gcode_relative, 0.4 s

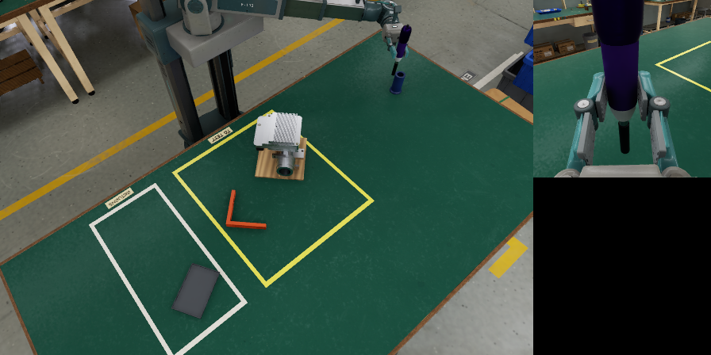R 654 440 223, 81 -59 -2, -59 -81 1, 29. Base. Camera 1282 -608 1185, -45 31 -84, 62 78 -5

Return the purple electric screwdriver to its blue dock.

G91 G1 X-0.4 Y32.3 Z-16.7 A0.0 B0.0 C3.3 S0.0
